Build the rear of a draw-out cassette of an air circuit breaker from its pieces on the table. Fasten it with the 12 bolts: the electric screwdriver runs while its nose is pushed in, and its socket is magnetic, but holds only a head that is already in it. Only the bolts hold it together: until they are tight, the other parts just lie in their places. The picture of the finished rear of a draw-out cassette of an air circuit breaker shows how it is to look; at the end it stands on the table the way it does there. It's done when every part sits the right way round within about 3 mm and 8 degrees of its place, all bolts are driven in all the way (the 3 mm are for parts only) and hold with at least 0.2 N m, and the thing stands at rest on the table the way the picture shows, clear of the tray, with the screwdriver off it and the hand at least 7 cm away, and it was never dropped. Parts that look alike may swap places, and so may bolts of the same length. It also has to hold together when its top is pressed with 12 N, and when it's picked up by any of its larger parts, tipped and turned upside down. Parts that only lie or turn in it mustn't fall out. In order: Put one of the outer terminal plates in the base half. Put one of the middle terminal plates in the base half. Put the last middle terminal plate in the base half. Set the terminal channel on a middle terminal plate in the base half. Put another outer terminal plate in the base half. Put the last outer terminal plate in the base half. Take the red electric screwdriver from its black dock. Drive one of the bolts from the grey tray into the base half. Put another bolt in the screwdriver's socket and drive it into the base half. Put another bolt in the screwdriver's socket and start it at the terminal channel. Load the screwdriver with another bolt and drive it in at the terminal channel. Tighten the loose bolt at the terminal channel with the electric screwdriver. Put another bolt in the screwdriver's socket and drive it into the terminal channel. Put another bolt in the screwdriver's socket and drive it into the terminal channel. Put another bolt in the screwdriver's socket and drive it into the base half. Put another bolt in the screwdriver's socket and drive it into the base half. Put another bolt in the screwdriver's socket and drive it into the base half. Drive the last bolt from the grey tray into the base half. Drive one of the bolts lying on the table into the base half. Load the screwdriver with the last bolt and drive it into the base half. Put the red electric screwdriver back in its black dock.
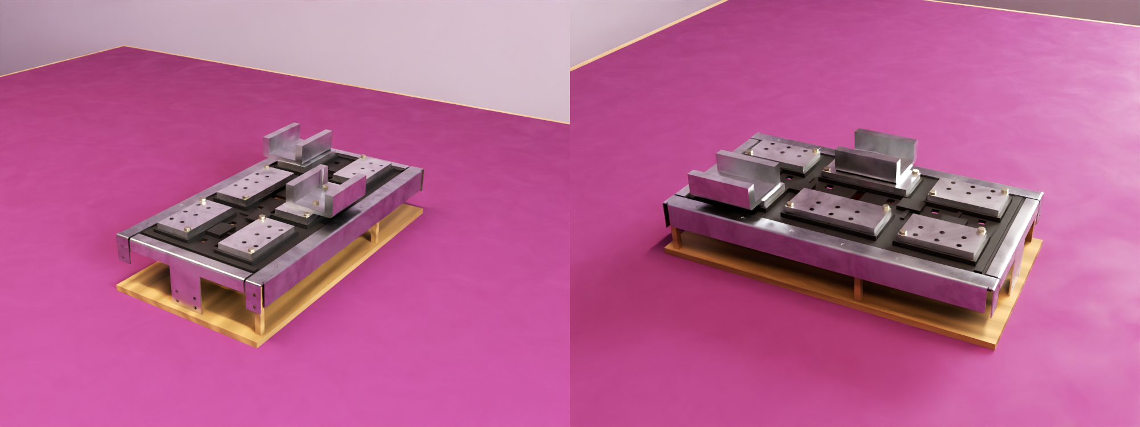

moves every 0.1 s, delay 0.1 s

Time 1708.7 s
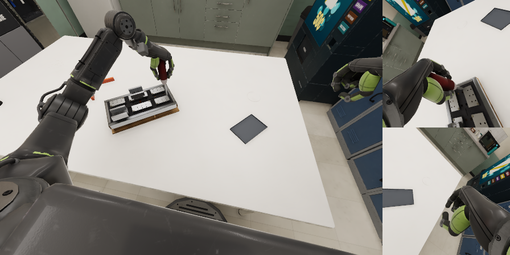C556 R602575326500600501504499600003t518534606i518560608m506543574r490540566l479539560e626568244 L468596378495600501416496447025t514477624i524438625m507436624r490457556l478458551e409579313 E512556

Lt504472491
L499505499
hold
L499506499
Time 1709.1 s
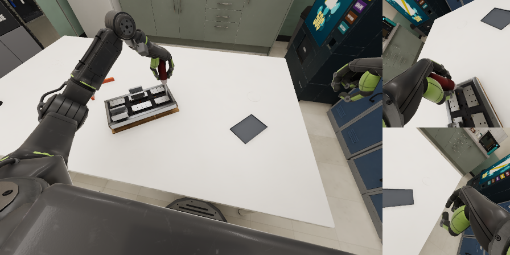C556 R602575326500600501504499600003t518534606i518560608m506543574r490540566l479539560e626568244 L468596378495600501416496447025t514477624i524437625m507436624r490457556l478458551e409579313 E512556

hold
hold
hold
hold
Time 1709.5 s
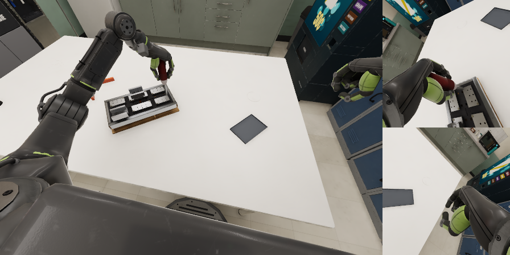C556 R602575327500600501504499600003t518534606i518560608m506543574r490540566l479539560e626568244 L468596379495600501416496447025t515477624i524437625m507436624r490457556l478458551e409579313 E512556

hold
L499506498
hold
L499505499
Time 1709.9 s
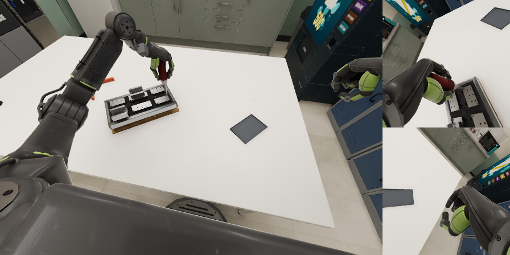C556 R602575327500600501504499600003t518534606i518560608m506543574r490540566l479539560e626568244 L468596378495600501416496447025t515477624i524437625m507436624r490457556l478458551e409580313 E512556

hold
hold
L499506499
hold
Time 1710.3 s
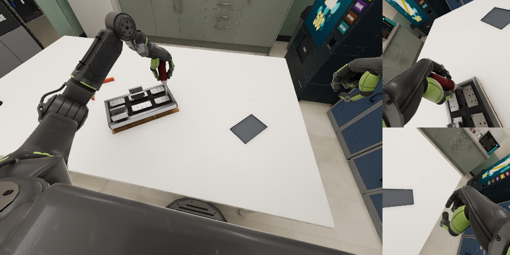C556 R602575327500600501504499600003t518534606i518560608m506543574r490540566l479539560e626568244 L468596378495600501416496447025t515477624i524437625m507436624r490457556l478458551e409580313 E512556

hold
hold
hold
hold
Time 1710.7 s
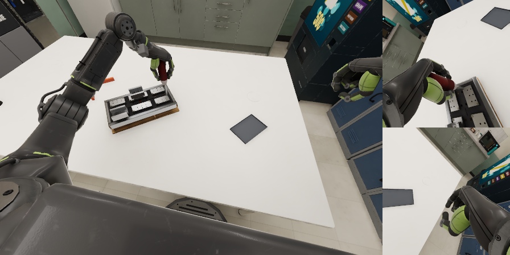C556 R602575327500600501504499600003t518534606i518560608m506543574r490540566l479539560e626568244 L468597379495600501416496447025t515477624i524437625m507436624r490457556l478458551e409580313 E512556

L499506498
Lm499513495
hold
hold
